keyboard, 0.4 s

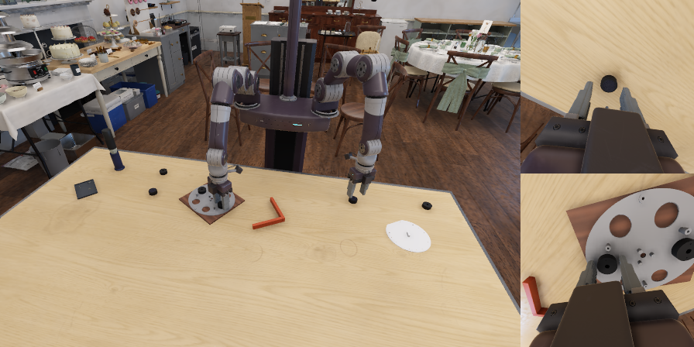R -146 753 814, 1 100 1, -71 0 70, 44. L 416 731 863, 0 100 0, -96 0 -29, 52. Base. Camera 782, 1 59 80, 100 -2 0

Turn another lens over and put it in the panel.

R> r31
